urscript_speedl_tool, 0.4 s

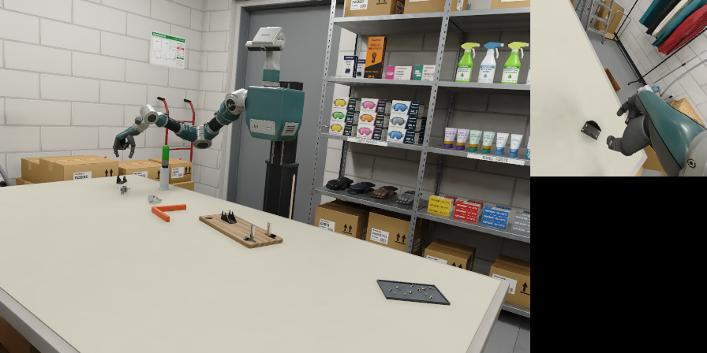R -627 289 1859, 0 100 1, -100 0 1, 27, tips 15 18 124, 15 76 126, 6 44 74, -10 40 66, -21 39 59. Base. Camera 420, 2 18 98, 100 -9 0

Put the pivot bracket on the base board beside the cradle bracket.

speedl(in_tool([0.001, 0.001, 0.098, 0.00, 0.00, 0.00]), a=5)
rq_move(182)
set_thumb([0.000, 0.000, 0.000])
set_index([0.000, 0.000, 0.000])
set_middle([0.000, 0.000, 0.000])
set_ring([0.000, 0.000, 0.000])
set_little([0.000, 0.000, 0.000])
set_base([0.000, 0.000, 0.000])
